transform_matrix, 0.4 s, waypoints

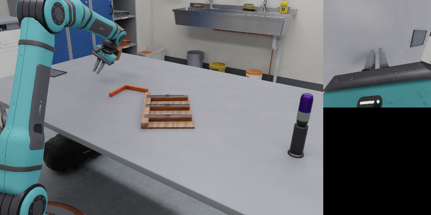R 576 599 64, -37 36 -86, -55 66 51, 12. Base. Camera 40 -858 526, 49 77 -41, 84 -54 -1
matrix: -0.749 -0.548 -0.373 0.576 -0.661 0.661 0.355 0.599 0.052 0.513 -0.857 0.064; gripper: 0.012
base: 0.000 0.000 0.000

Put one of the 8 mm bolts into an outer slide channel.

matrix: -0.365 -0.823 -0.436 0.536 -0.890 0.170 0.423 0.684 -0.273 0.542 -0.794 0.064
